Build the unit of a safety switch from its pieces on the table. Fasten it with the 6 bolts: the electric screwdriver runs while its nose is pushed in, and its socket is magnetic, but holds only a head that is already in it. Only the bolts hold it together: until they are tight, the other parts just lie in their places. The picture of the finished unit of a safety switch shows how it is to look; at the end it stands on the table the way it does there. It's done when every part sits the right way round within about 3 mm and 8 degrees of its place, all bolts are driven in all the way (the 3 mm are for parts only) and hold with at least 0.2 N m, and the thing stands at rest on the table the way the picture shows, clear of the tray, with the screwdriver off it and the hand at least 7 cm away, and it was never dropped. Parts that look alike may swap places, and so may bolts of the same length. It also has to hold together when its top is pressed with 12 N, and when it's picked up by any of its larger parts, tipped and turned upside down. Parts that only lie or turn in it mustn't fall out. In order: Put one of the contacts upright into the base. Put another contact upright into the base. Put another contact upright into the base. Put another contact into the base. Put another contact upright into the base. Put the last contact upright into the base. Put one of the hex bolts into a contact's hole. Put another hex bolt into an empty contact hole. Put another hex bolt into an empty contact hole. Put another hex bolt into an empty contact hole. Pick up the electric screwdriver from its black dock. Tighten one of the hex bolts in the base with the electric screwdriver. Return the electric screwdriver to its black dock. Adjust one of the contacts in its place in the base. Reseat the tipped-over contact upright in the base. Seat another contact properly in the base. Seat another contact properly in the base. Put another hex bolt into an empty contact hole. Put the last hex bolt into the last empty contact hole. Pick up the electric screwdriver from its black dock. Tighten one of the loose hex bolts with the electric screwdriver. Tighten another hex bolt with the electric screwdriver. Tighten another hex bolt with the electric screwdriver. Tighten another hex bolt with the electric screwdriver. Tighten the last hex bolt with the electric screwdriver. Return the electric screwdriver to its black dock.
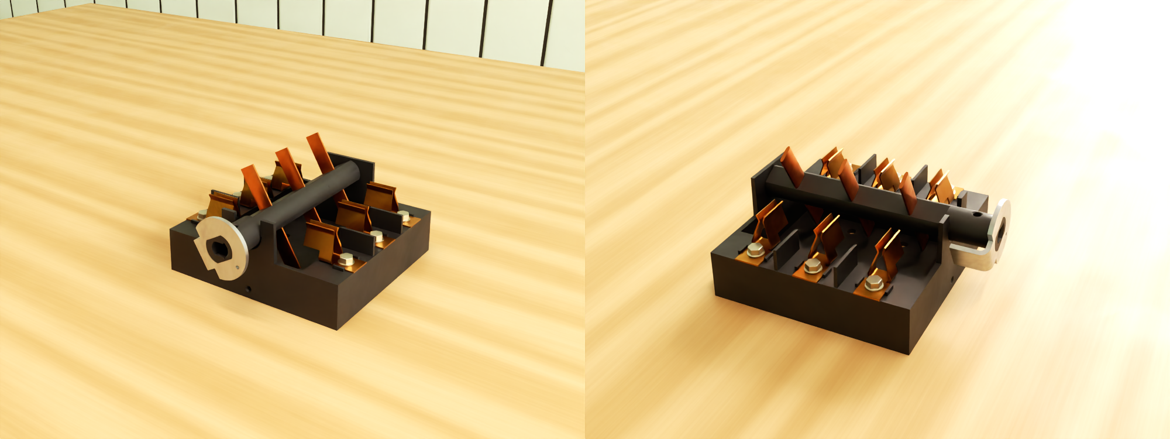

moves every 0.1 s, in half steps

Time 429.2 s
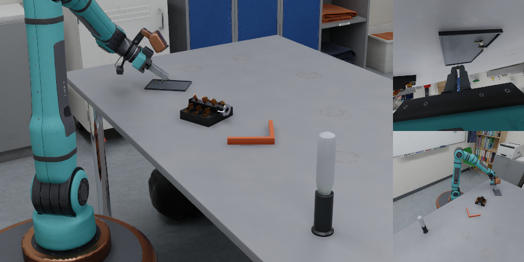C524 R462680786576565501499500600007

R507458410502560533500
R509460403504566534500
R513466400509568535500
R512474398512568534500
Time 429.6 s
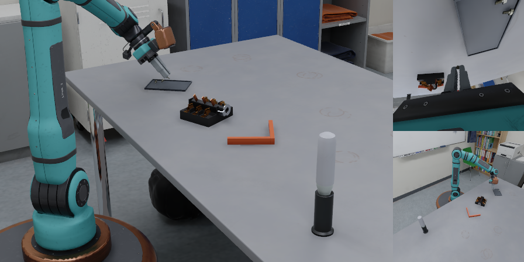C524 R464674770558579478536500593007

R512478398516568533500
R510482397518570533500
R508484397522570530500
R508488399523570527500
